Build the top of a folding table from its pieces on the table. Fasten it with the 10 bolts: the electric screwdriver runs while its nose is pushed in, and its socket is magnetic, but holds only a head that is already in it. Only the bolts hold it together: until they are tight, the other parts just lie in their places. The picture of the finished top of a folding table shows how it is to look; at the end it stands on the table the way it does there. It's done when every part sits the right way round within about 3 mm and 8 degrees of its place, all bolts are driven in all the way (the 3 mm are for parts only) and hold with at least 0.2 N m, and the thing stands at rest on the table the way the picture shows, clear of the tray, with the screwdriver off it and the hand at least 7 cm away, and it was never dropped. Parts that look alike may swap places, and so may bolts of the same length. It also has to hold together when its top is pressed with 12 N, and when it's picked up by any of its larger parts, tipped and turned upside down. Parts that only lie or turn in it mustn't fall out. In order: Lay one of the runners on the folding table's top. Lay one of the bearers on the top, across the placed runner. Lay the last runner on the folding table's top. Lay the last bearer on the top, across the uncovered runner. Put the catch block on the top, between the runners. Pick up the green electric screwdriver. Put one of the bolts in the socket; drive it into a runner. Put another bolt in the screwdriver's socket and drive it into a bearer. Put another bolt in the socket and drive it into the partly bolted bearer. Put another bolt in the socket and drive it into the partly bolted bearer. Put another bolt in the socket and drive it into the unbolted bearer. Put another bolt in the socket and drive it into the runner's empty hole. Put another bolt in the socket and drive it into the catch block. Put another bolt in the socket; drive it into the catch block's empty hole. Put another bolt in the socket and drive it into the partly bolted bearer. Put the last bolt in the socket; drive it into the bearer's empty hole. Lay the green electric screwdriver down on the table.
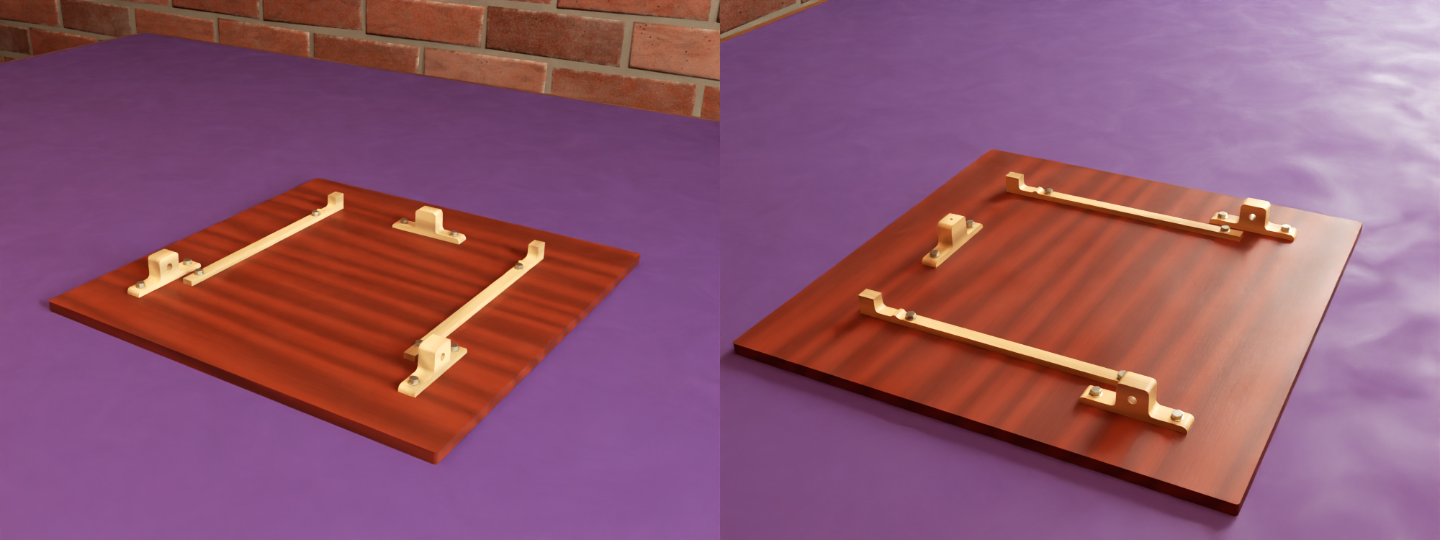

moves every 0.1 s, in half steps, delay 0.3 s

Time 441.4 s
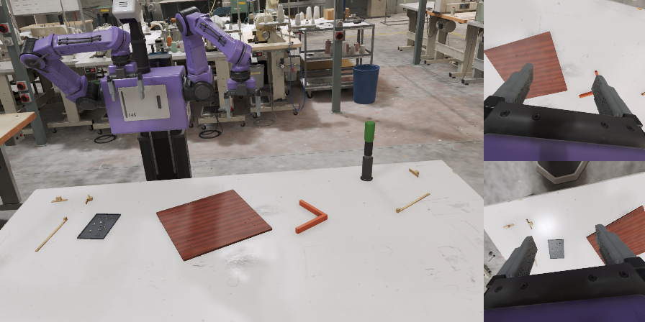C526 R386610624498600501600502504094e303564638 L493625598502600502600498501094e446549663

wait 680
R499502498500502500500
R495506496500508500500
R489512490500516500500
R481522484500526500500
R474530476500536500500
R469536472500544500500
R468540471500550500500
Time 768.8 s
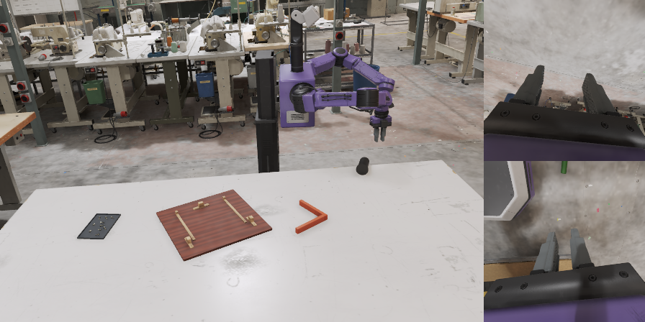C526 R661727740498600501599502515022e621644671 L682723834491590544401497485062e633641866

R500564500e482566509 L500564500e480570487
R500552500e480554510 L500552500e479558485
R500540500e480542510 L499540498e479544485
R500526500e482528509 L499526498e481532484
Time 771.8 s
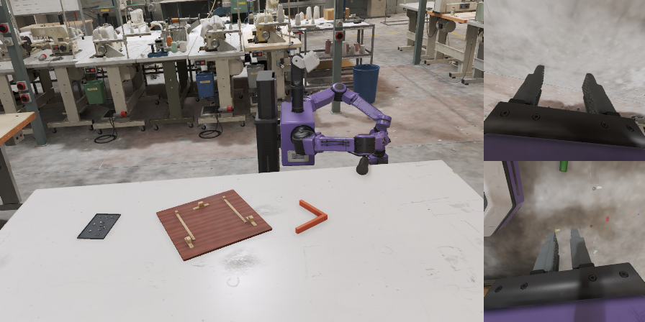C526 R662781740498600501599502515022e621699671 L682777834491590543401497485062e633696866

R498582501e485584507 L498582501e484586489
R500572500e484574508 L498572501e483576487
R500562500e484562508 L500562500e483564487
R500550500e484550508 L500550500e483554487
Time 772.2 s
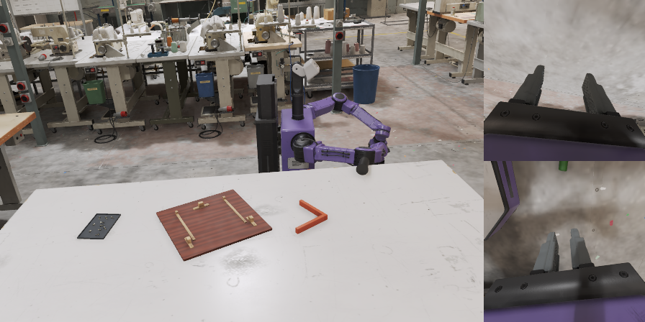C526 R662793740498600501599502515022e622714671 L682790834491590543401497485062e633711867

R500538500e484538508 L500538500e482542486
R498526501e484526508 L500524500e483528487
Re485514507 Le483516487
R500506500e486506508 Le484508486
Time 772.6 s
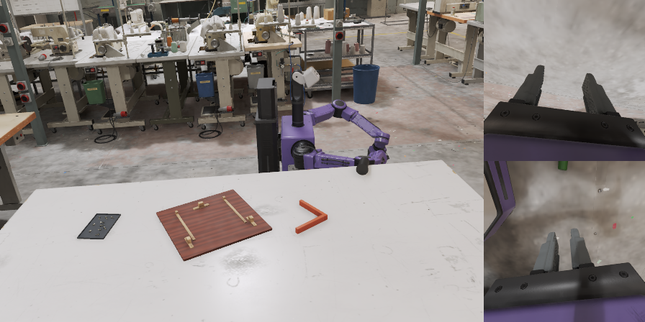C526 R662803740498600501599502514022e622723671 L682799834491590543401497485062e633720867

Re488502507 Le485504488
hold
hold
hold
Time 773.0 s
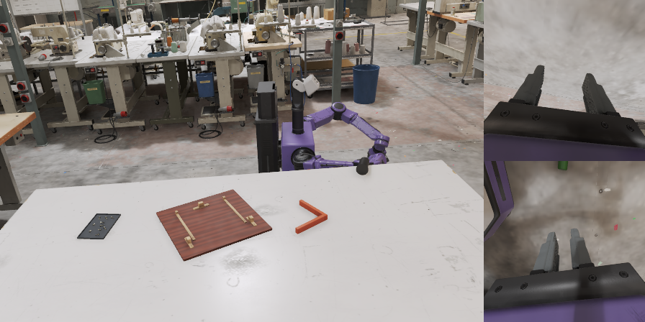C526 R662805740498600501599502515022e621724671 L682801834492590543401498486062e632721866

hold
hold
hold
hold
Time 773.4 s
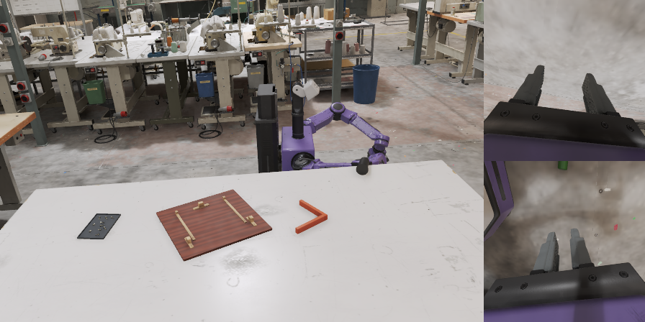C526 R662805740498600501599502515022e620724672 L682801834491590543401498485062e631721865

hold
L500500500
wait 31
L496510493500502500500
L493524485500504500500
L485548469500508500500
L480568456500510500500
L475588445500514500500
L474602436500516500500
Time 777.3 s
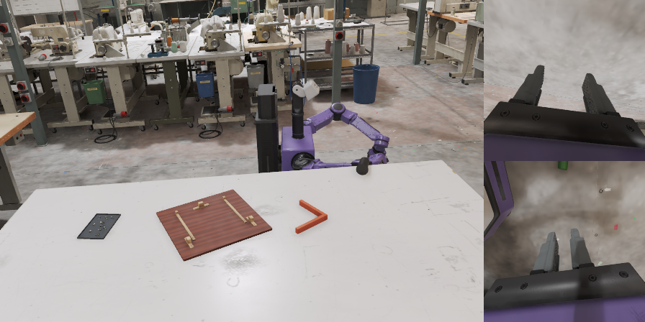C526 R662806740498600501599502515022e620724672 L682803833492590543401498486062e632723865

L473612430499518498500
L469616427499518498500
L468616426499518498500
L465614425497518499500
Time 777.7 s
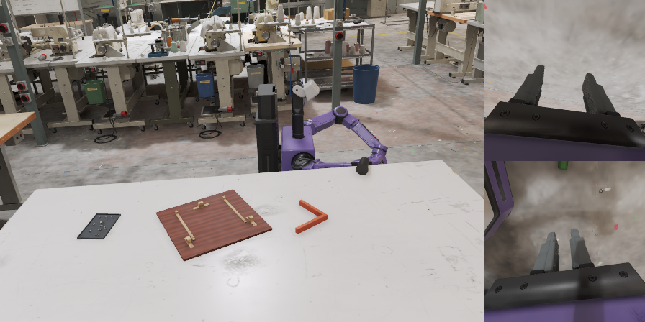C526 R662806740498600501599502515022e620724672 L678819823495589545400497495062e636730859

L464612423498518501500
L466610422497518499500
L468610421499518498500
L469610423499518498500
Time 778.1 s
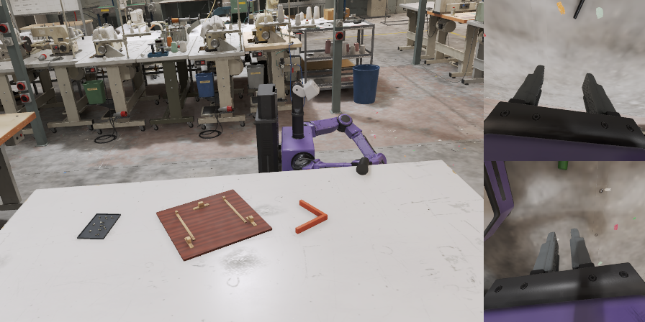C526 R662806740498600501599502515022e620724672 L673835813499590545400498503062e640741849

L471608431499516498500e492584430
L476604442499514498500
L481596458499512498500
L485588469
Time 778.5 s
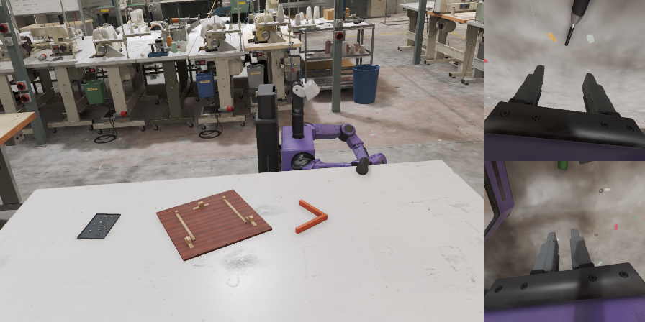C526 R662806740498600501599502515022e620724672 L668852801503590544401498512062e641753837

L488582481
L494576490498504501500
L497566495
L499554498
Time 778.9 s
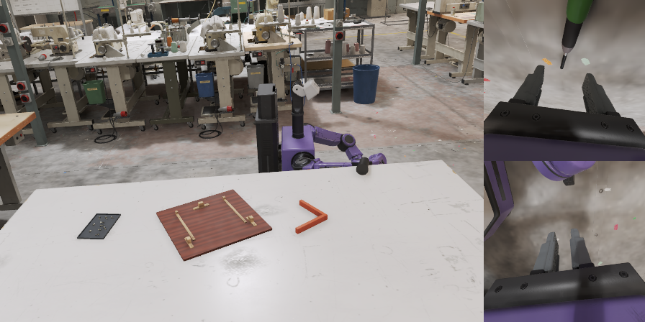C526 R662806740498600501599502515022e620724672 L665867794506590544402498518062e638764829

L500536500
L500520500499500498500
hold
hold
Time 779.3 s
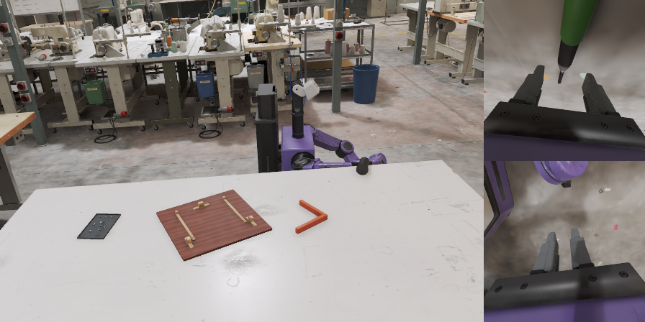C526 R662806740498600501599502515022e620724672 L664878793506590544402497519062e635771825

hold
hold
hold
hold
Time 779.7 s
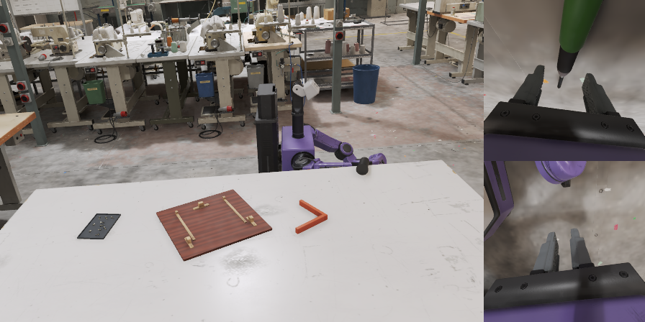C526 R662806740498600501599502515022e620724672 L665879793507590543402498519062e634771825

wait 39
L498512501
L497528499
L496546500
L497558499
L497558499
L500550500
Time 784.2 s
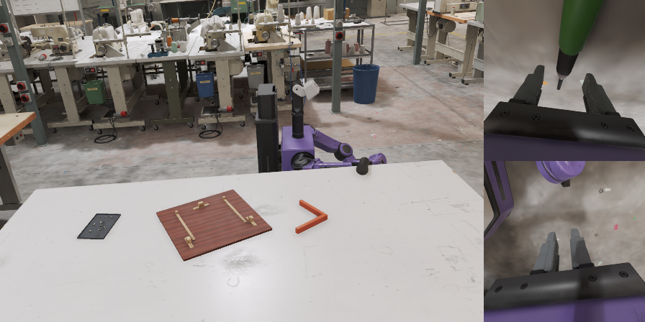C526 R662806740498600501599502515022e620724672 L664883793506590543402498519062e633774823

L500534500
L500520500
hold
hold
